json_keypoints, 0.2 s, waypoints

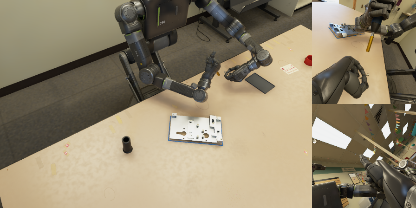R 371 44 260, -87 31 37, 48 64 59, 0, tips 67 94 79, 22 33 69, 5 28 64, -11 25 60, -27 39 73. L 403 194 61, -75 -19 -63, -40 89 20, 0, tips 18 -38 106, 19 -52 108, 7 -43 69, -10 -41 62, -22 -40 55. Base. Camera 1072 -720 1057, -54 35 -77, 54 84 0
{"right": {"points": [476.1, 6.0, 214.9, 366.5, 37.3, 253.8, 376.2, 50.1, 265.6], "thumb": [66.8, 94.1, 79.5], "index": [21.8, 33.1, 68.6], "middle": [4.8, 28.4, 63.8], "ring": [-11.2, 25.4, 59.9], "little": [-27.4, 38.9, 73.4]}, "left": {"points": [493.3, 217.1, 136.3, 399.1, 202.7, 62.7, 407.1, 184.9, 58.7], "thumb": [17.5, -37.9, 106.0], "index": [19.1, -52.0, 107.8], "middle": [6.6, -43.5, 69.1], "ring": [-9.5, -41.3, 61.5], "little": [-21.5, -40.3, 55.2]}, "base": [0.0, 0.0, 0.000]}

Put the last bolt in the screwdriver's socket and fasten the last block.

{"right": {"points": [475.9, 6.0, 215.9, 366.1, 37.3, 254.3, 375.8, 50.1, 266.2], "thumb": [64.3, 95.6, 80.0], "index": [22.0, 33.6, 64.0], "middle": [4.9, 31.9, 57.8], "ring": [-11.6, 28.3, 54.3], "little": [-27.6, 39.3, 71.0]}, "left": {"points": [498.4, 221.4, 128.7, 400.7, 191.3, 65.0, 410.7, 174.5, 60.7], "thumb": [18.0, -39.8, 105.0], "index": [19.4, -50.4, 106.7], "middle": [6.6, -43.5, 69.3], "ring": [-9.6, -41.2, 61.2], "little": [-21.4, -40.3, 55.1]}}
